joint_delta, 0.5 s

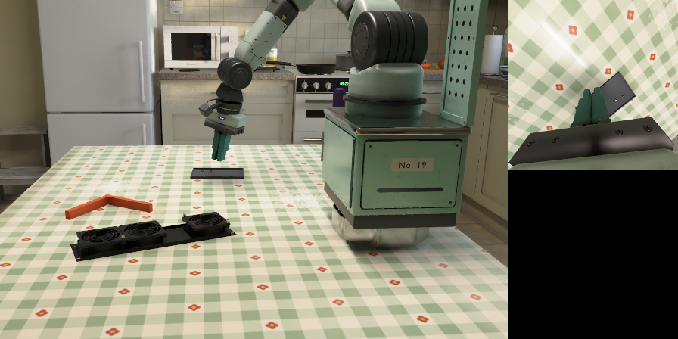R joints 83 60 42 114 95 -29 -38, 320 -383 74, 18 -10 -98, 83 -52 21, 6. Camera 362 1009 400, -10 -96 -25, -100 10 1

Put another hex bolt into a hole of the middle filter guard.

R460453531643130500456494
